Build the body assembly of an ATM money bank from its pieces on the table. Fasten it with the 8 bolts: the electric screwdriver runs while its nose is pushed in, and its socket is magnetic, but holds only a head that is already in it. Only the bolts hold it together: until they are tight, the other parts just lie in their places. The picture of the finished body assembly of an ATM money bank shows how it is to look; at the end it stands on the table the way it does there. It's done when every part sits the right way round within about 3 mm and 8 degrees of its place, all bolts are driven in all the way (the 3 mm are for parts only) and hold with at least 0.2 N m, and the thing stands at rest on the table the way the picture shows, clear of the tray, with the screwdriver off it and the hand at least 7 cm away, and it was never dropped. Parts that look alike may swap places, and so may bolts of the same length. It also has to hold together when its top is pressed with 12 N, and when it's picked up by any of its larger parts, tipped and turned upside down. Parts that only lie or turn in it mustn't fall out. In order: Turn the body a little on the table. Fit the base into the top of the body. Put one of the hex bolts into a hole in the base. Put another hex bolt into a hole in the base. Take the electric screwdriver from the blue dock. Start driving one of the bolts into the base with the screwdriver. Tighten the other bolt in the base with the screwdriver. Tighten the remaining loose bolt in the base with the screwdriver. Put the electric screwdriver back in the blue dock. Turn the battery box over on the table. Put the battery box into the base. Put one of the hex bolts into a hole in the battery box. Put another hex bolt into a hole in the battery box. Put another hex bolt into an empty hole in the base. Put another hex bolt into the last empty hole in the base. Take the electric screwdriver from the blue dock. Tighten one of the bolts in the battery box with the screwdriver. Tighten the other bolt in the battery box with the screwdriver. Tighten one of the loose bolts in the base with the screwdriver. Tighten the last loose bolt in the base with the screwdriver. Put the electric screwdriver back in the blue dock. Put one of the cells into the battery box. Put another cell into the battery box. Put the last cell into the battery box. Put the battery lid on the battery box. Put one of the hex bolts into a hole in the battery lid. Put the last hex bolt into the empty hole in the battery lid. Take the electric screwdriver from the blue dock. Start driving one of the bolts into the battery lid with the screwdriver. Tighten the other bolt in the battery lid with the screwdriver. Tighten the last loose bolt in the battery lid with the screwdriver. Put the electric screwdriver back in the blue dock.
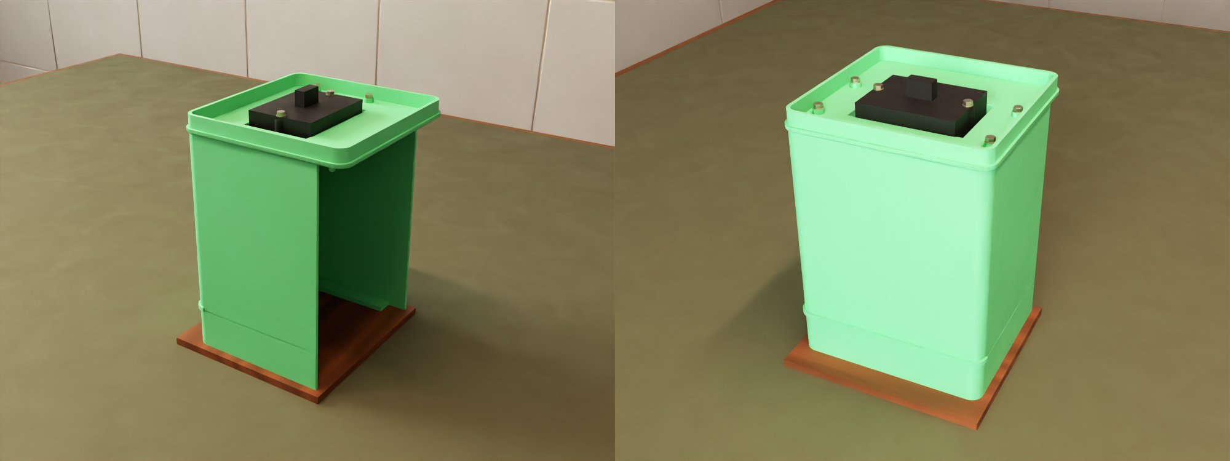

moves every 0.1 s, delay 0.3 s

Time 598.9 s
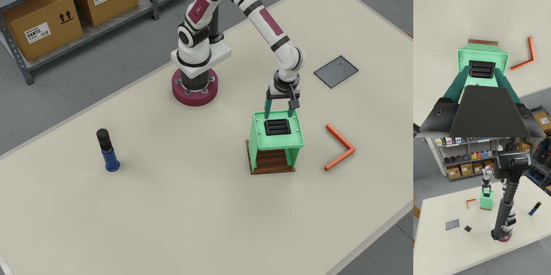C557 R558791460500600499600501506060

R511491543500504500500
R513495551500505500500
R513501553501505500500
R513508553501505500500
R513516551501505500500
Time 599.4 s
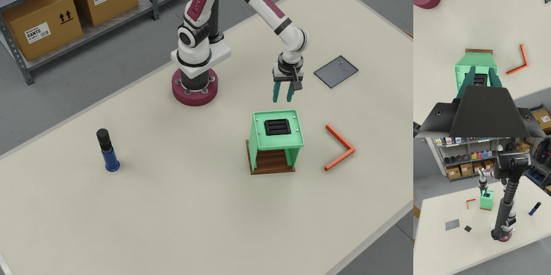C557 R563788478499600497600501500031

R513524549501505500500
R513529548501505500500
R512533546501504500500
R512535544502504499500
R512536543502505499500
